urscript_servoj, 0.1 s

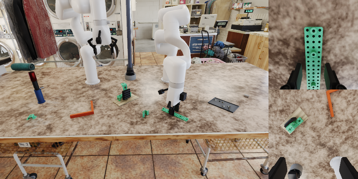R joints 59 -24 -21 123 -9 80 -139, 367 -136 324, 0 0 -100, 0 -100 0, 89. L joints 26 25 -19 121 13 36 -135, 555 263 33, 0 0 -100, -72 69 0, 41. Camera 1271 55 525, -89 -2 -45, 0 100 -3
servoj([1.0280, -0.4273, -0.3733, 2.1478, -0.1542, 1.3968, -2.4291]) # right
rq_move(0) # right
servoj([0.4559, 0.4287, -0.3233, 2.1194, 0.2233, 0.6267, -2.3571]) # left
rq_move(138) # left

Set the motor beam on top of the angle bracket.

servoj([0.4491, 0.4438, -0.3164, 2.1211, 0.2312, 0.6110, -2.3629]) # left
